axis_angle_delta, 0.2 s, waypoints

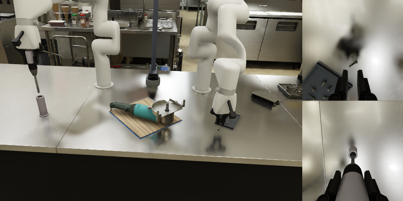R 457 -561 311, 19 1 -98, 0 -100 -1, 37. L 509 354 59, 1 0 -100, 19 -98 0, 15. Camera 1468 48 674, -88 -3 -48, -5 100 3

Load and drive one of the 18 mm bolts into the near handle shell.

right position: 0.0 0.0 0.1; rotation: -0.36 -0.84 -0.41 0.1; gripper: 0.0
left position: 0.0 0.2 0.0; rotation: 0.00 0.00 -1.00 8.9
